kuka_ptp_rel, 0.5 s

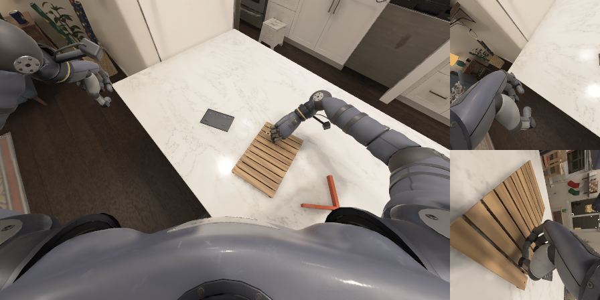R joints 46 51 -60 80 112 -79 -138, 488 -229 19, 30 40 -87, -80 60 0, 0, tips 18 41 106, 19 53 107, 7 45 63, -10 43 56, -22 42 51. L joints 45 67 -24 128 58 -98 53, 470 331 273, 0 0 -100, -98 -21 0, 18, tips 17 -24 106, 17 -70 108, 6 -44 74, -10 -40 66, -22 -39 59. Torso joints 665. Base. Camera 114 -2 597, 47 -1 -89, -2 -100 0

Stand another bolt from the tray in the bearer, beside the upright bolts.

R: PTP_REL {A1 -0.52, A2 -0.15, A3 -0.02, A4 -0.38, A5 -0.18, A6 0.30, A7 -0.58}
